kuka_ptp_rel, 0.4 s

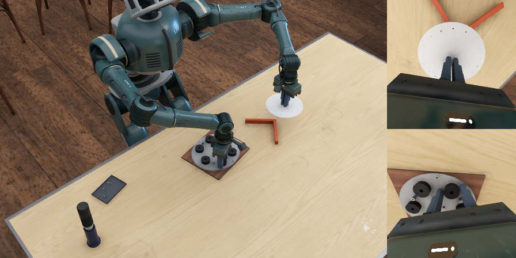R joints 87 11 -110 74 -87 70 35, 501 -28 24, 0 0 -100, 47 -88 0, 42. L joints 93 60 -103 94 -89 79 -57, 479 340 98, 0 0 -100, -100 1 0, 5. Torso joints 342. Base. Camera 1393 -872 1432, -55 44 -71, 64 77 -2

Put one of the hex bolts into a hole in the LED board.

R: PTP_REL {A1 1.98, A2 1.32, A3 0.89, A4 2.23, A5 0.89, A6 1.56, A7 0.47}
L: PTP_REL {A1 -0.42, A2 -1.95, A3 0.34, A4 2.34, A5 -0.59, A6 -0.05, A7 5.14}
L: GRIP(0.0)
